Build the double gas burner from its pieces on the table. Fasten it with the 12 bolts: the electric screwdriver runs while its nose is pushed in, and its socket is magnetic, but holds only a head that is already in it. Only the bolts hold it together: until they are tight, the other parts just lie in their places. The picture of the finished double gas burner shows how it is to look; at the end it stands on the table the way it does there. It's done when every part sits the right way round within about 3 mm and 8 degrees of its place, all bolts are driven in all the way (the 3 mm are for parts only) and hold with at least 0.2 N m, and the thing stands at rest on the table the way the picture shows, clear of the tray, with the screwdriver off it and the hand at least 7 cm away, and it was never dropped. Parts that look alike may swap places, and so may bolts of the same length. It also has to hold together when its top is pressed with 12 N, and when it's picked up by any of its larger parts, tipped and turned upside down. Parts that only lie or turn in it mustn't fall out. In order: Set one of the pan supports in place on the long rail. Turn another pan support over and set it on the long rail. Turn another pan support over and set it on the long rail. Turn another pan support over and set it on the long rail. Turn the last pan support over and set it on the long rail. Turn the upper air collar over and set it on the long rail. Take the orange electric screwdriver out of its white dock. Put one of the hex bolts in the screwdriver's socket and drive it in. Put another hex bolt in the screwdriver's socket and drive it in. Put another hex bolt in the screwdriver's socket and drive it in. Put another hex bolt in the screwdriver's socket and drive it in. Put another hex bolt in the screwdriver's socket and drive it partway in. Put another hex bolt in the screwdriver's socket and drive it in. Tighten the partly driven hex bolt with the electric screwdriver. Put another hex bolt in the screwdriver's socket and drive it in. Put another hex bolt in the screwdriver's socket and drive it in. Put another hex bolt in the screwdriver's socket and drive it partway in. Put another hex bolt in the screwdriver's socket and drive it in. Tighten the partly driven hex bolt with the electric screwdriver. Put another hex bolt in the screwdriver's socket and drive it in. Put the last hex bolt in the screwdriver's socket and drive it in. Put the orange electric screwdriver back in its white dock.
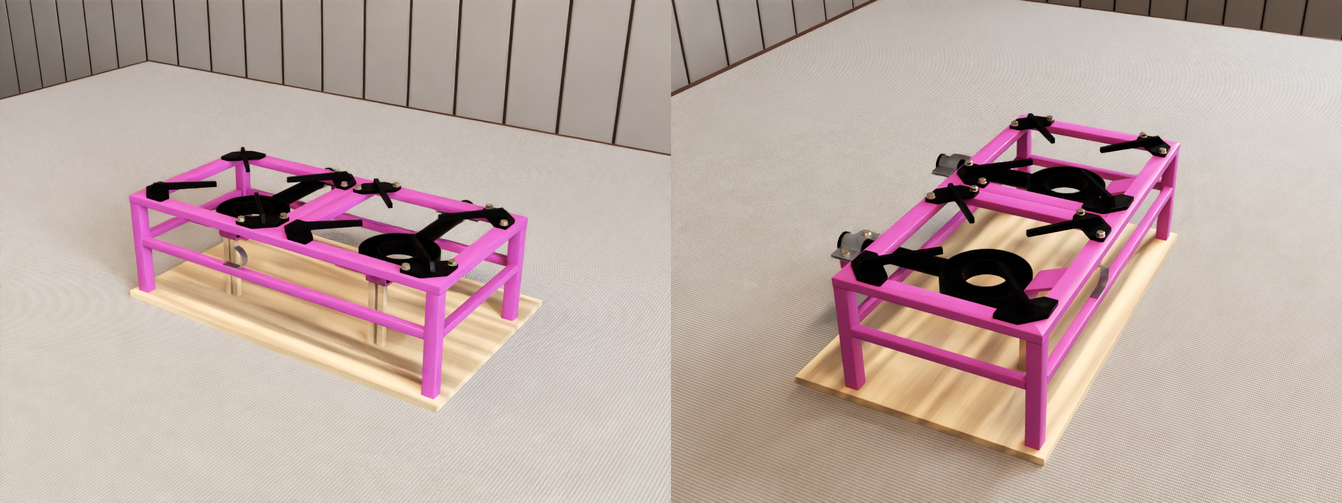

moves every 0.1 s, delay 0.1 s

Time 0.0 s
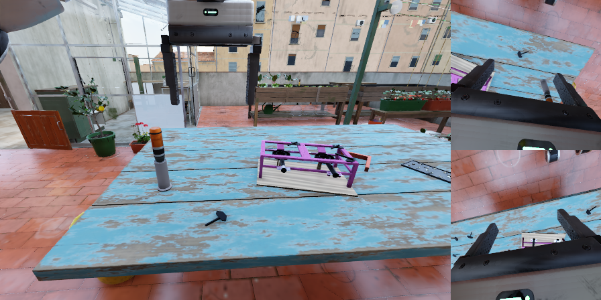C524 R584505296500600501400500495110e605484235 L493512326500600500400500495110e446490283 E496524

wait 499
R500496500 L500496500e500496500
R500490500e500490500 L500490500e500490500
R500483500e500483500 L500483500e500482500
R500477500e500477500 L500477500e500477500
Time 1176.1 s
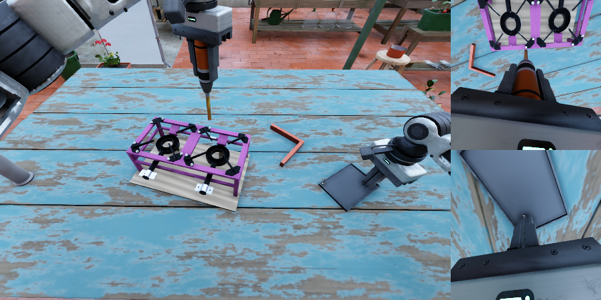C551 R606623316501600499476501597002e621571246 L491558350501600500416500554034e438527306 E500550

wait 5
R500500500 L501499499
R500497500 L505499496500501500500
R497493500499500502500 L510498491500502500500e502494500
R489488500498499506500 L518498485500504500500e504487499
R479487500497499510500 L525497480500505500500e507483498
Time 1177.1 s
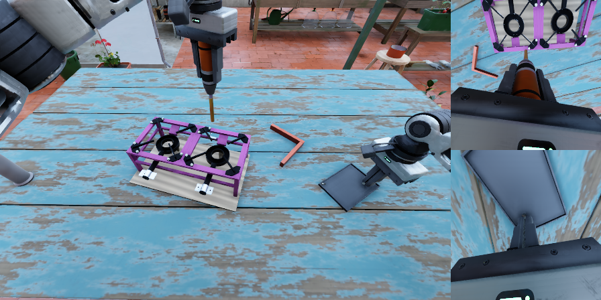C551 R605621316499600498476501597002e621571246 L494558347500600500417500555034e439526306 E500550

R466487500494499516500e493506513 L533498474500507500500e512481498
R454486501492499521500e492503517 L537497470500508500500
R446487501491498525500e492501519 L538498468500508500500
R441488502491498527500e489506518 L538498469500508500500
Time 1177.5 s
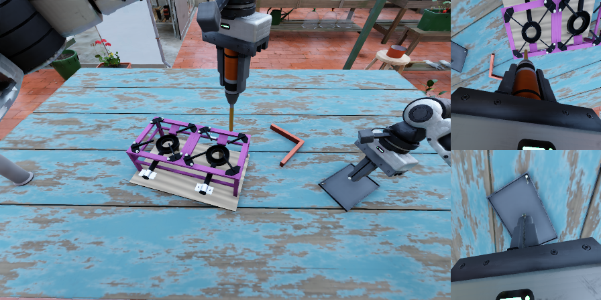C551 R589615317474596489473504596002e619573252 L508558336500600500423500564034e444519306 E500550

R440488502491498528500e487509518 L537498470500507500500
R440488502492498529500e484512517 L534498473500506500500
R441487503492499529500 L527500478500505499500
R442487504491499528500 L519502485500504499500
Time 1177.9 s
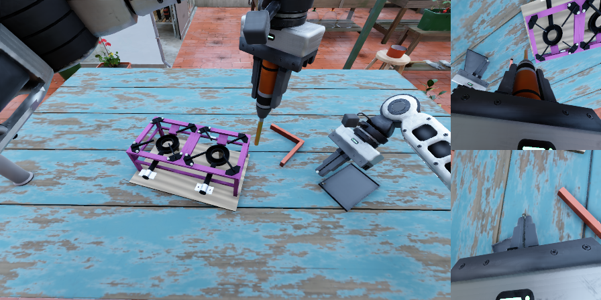C551 R563610318438575477469504595002e613576259 L523557323500600500430499571034e454518305 E500550

R442487504491499528500 L510504492499503500500
R444486504492499527500 L504503497
R450487503493500524500 L501501499500500500500
R458489502495500521500
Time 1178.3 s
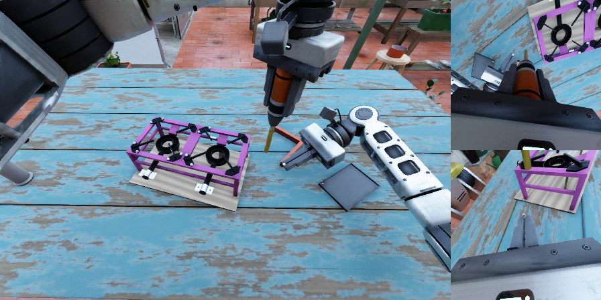C551 R539604319415541468466503594002e600585265 L527559320500600500432500574034e459519305 E500550

R470492500496500515500 L500499500
R481495500497500509500
R492498500499500504500
R498500500
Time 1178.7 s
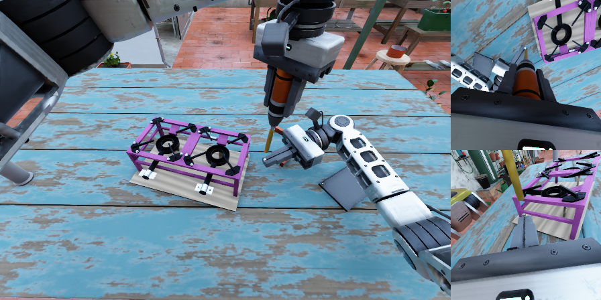C551 R527601320409522466465501594002e591590267 L528559320500600500432500573034e459519305 E500550

hold
R500500500500500500500
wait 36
L500501500
L500508499
L499514498
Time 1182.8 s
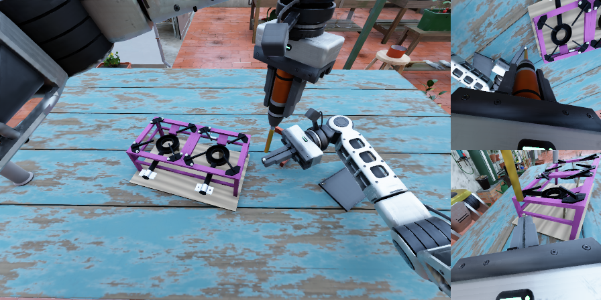C551 R527601320408521466465500594002e591591267 L528559320500600500432500573034e459519305 E500550

L499514498
L499510499
L500507500
L500504500500499500500
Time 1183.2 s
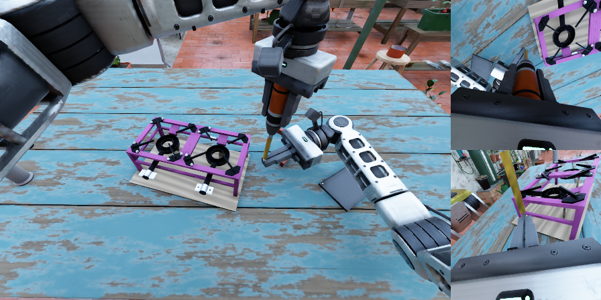C551 R527601320408521466465500594002e591591267 L527565320500600500432500573034e458522305 E500550

L500502500500496500500
L500501500500492500500
L500501500500489500500
L500501500500488500500
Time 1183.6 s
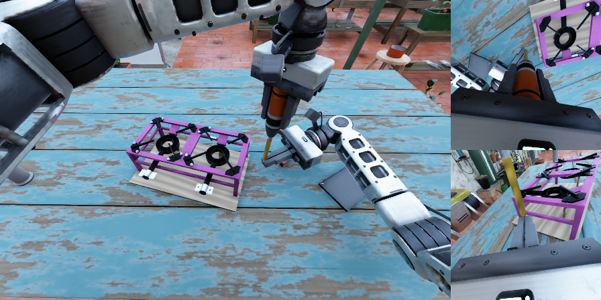C551 R527602320409522466465501594002e591591267 L527566320500600500428500569034e457523305 E500550

L500500500500488500500
L500500500500488500500
L500499500500488500500
L500500500500488500500
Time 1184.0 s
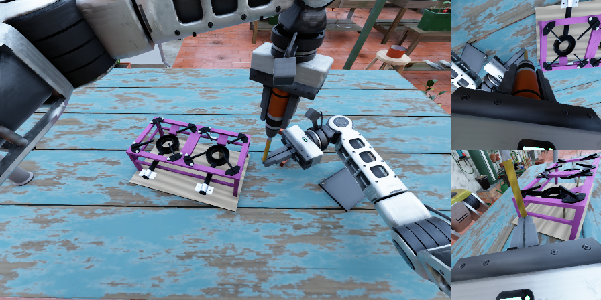C551 R527601320409522466465500594002e591591267 L527566320500600500417500555034e457523305 E500550

L500500500500488500500
L500500500500490500500
L500499500500494500500
hold
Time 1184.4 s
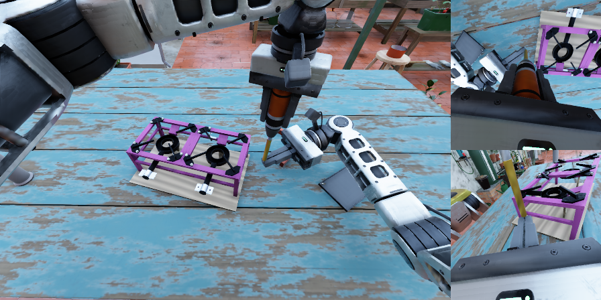C551 R527601320409522466465501594001e591591267 L527566320500600500409500540034e457523305 E500550

hold
hold
Le506531502
Re500500500
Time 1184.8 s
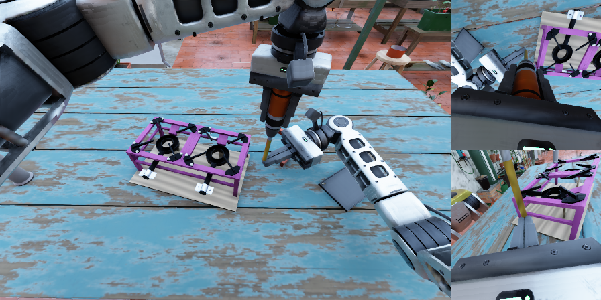C551 R527601320408521466465500594001e591591267 L527566320500600500408500539034e457523305 E500550

L499501500e502512500
hold
hold
hold
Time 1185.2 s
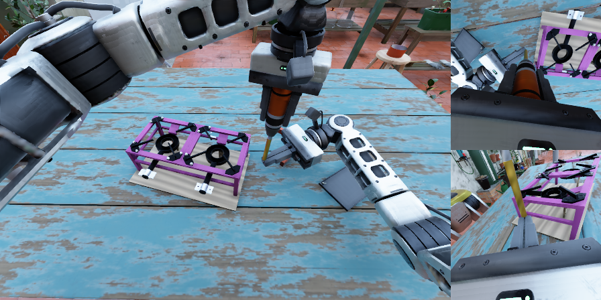C550 R525595320409522466465500594001e589585268 L525560320501600500408501539034e457525306 E500550

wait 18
R500500500500500500514
R500500500500500500512
hold
hold
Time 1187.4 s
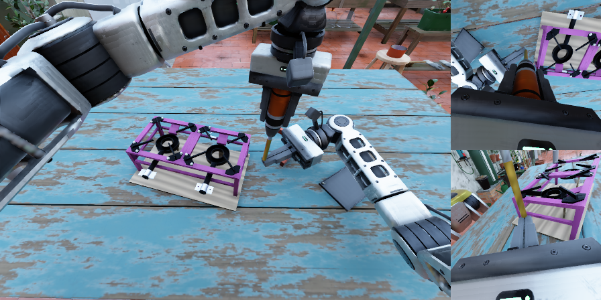C550 R525595320409521466465501594001e589585268 L525560320501600500408501539034e457525306 E500550

hold
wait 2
R502500500 L499496499
R506499501500500500496 L498491499e497491500
R512500502501500497500 L493485497e491481500
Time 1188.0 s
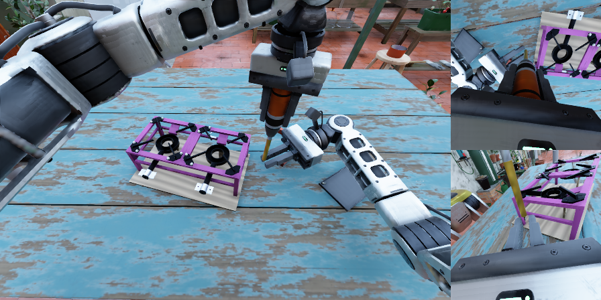C550 R526595320409521466465501594013e589585268 L525560320500600500408500539034e457525306 E500550

R517502502502500492500 L486480494e483473500
R523505500503501486500 L475480490e471470498
R528507498504501480500 L465482487e461470496
R533512495506502473500 L457489483
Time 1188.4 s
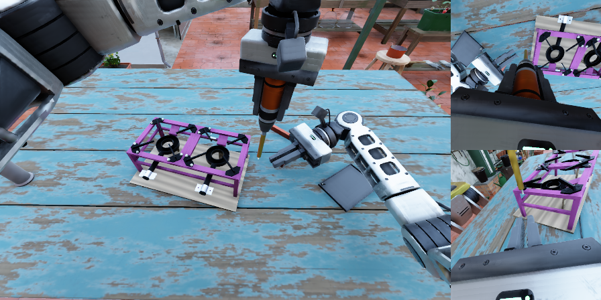C551 R535603320411532467466502594008e595588267 L521560317501600500408500539034e451521306 E500550

R536513494508502468500 L452495480e451492494
R538514494508503467500 L451504479e449492490
R539512495508504467500 L453509481
R540512495509504466500 L459514484
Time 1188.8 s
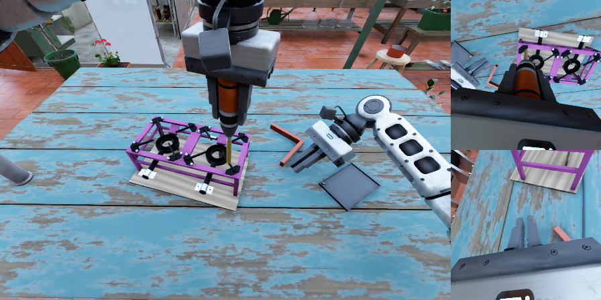C550 R548601319433570475471506596008e605574264 L500551310501600500408501539034e429509303 E500550

R540511496510504466500 L466518487
R538510497509504469500 L476519491
R535510497509504472500 L486518495e485508495
R529510498507503477500 L494513498
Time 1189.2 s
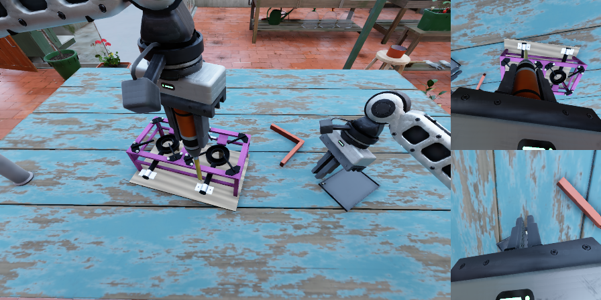C551 R567612316474596490481505598008e616572260 L487564304501600500408501539034e416520299 E500550

R521509498505502483500 L498507499
R512507499503501490500 L500502500
R505505500502501495500
R501503500
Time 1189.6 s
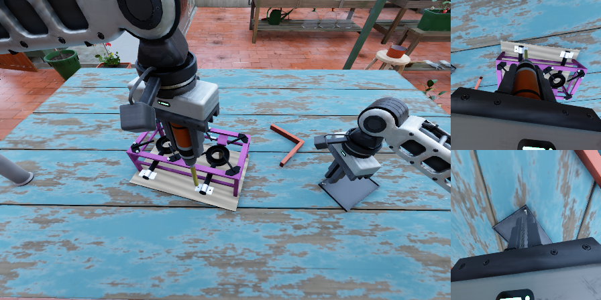C551 R576616316500600499485501599008e618570258 L486569303500600500408500539034e414522298 E500550

R500502500
hold
hold
hold
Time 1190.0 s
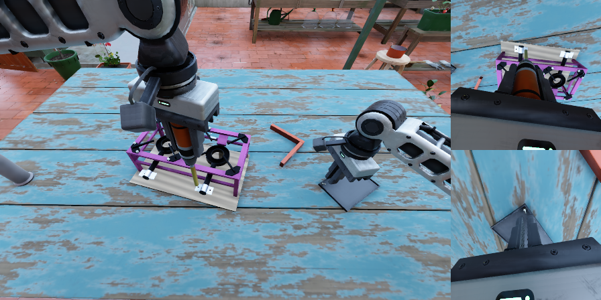C551 R577617316501600500485500599008e618570258 L486569303500600500408500539034e414522298 E500550

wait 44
L500500500
L501502501
L501505502
L501505502
L500504501
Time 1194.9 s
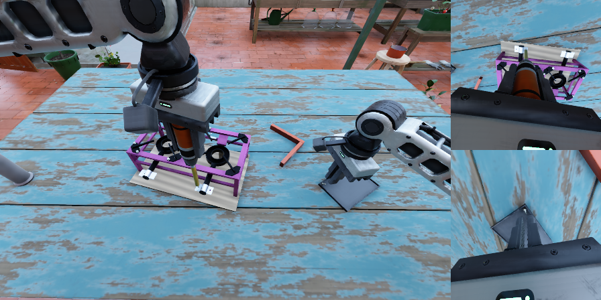C551 R577617316501600500485500599008e618570258 L486570304500600500408500539034e414522298 E500550

hold
hold
L500499500
hold
Le501506501
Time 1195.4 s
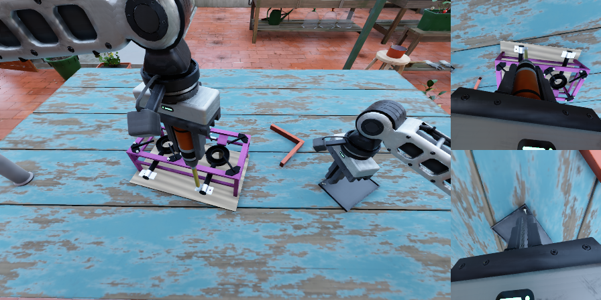C551 R577617316501600500485500599008e618570258 L486571304500600500408500539034e414523298 E500550

hold
hold
hold
hold
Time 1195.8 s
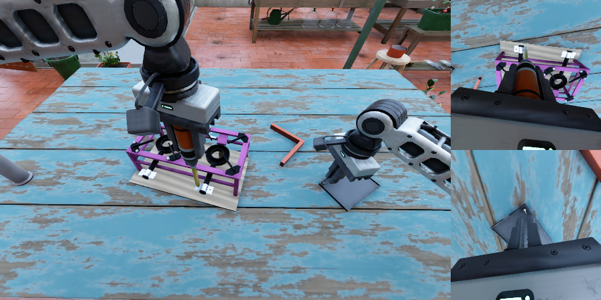C550 R575610316501600500485500599008e616564258 L484565304500600500408500539034e412518299 E500550

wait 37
L500500499
L500502499
hold
L500501500
L500501500
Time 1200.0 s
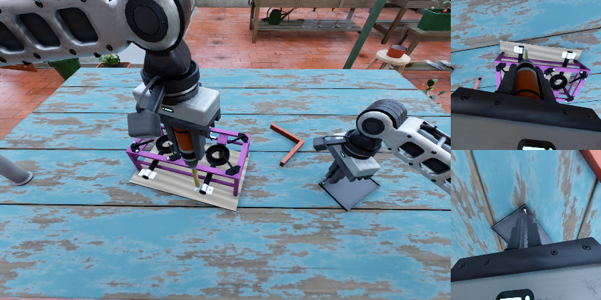C550 R575611316501600500485500599008e616564258 L484566304500600500408500539034e412519299 E500550

hold
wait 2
Le500508501
hold
hold
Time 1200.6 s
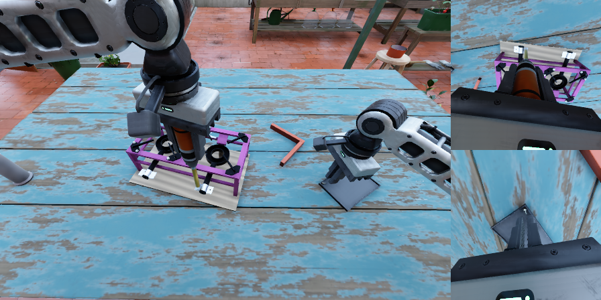C550 R575611316501600500485501599008e616564258 L484566304500600500408500539034e412520299 E500550

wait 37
L500502500
L500504500
L500506500
hold
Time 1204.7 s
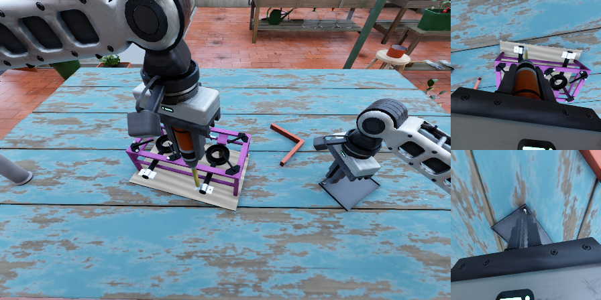C550 R575610317501600500485500599008e616564258 L484566304500600500408500539034e412521300 E500550

hold
hold
hold
hold
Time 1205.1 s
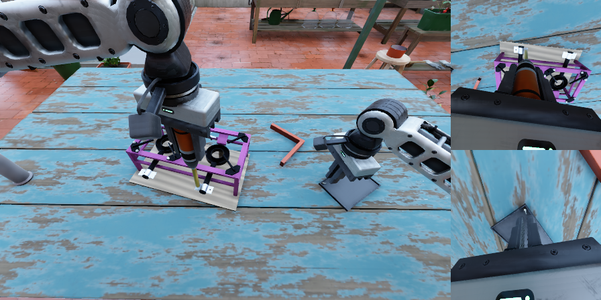C550 R575610317501600500485500599008e616564258 L484566304500600500408500539034e412521300 E500550

hold
L500504500
hold
hold
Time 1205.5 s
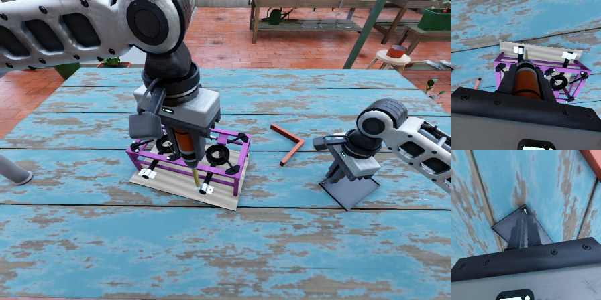C550 R575610317501600500485500599008e616564258 L484567304500600500408500539034e412521300 E500550

hold
hold
hold
L500504499
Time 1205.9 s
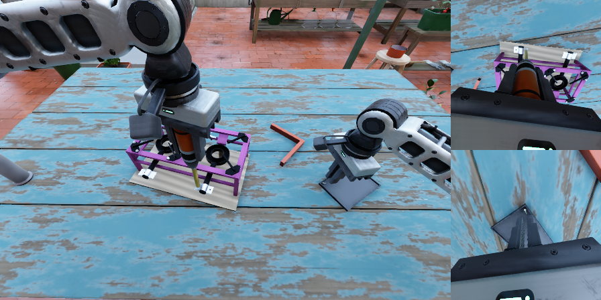C550 R575610317501600500485500599008e616564258 L484567304500600500408500539034e412521300 E500550

hold
hold
hold
L500504500
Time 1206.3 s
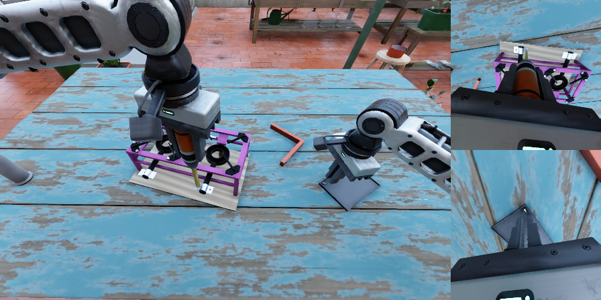C550 R575610317501600500485500599008e616564258 L484567304500600500408500539034e412521300 E500550

hold
hold
hold
hold
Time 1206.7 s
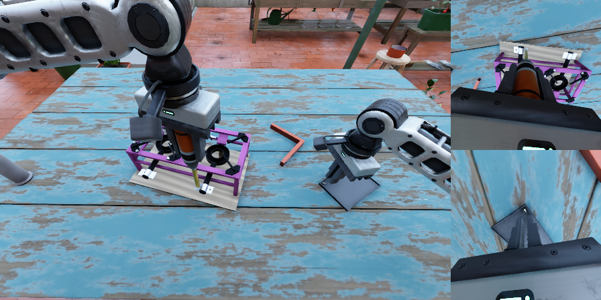C550 R575610317501600500485500599008e616564258 L484567304500600500408500539034e412521300 E500550

L500504500
hold
hold
hold
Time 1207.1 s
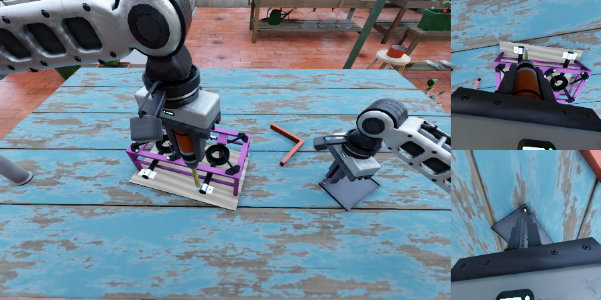C550 R575610317501600500485500599008e616564258 L484567304500600500408500539034e412521300 E500550

hold
hold
hold
L500504500
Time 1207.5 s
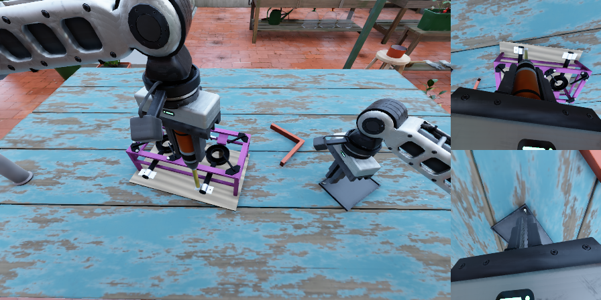C550 R575610317501600500485500599008e616564258 L484567304500600500408500539034e412521300 E500550

hold
hold
hold
hold
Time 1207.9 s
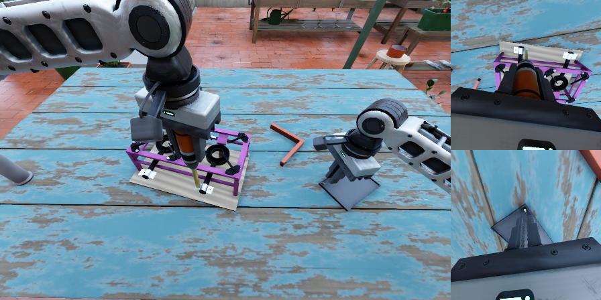C550 R575610317501600500485500599008e616564258 L484567304500600500408500539034e412521300 E500550

hold
hold
hold
hold
